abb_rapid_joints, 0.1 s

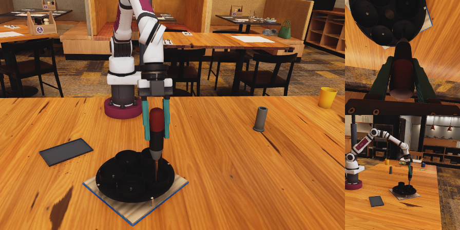R joints -12 36 80 -17 53 -7, 531 108 184, 32 4 -95, -11 99 0, 37. Camera 1101 59 519, -89 13 -44, 13 99 4
MoveAbsJ [-12.2,36.4,80.3,-16.5,52.8,-6.6], vmax, fine, tool0;
g_MoveTo 37.1;

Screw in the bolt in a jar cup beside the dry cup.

MoveAbsJ [-12.2,36.7,80.4,-16.3,52.5,-6.6], vmax, fine, tool0;
g_MoveTo 27.0;
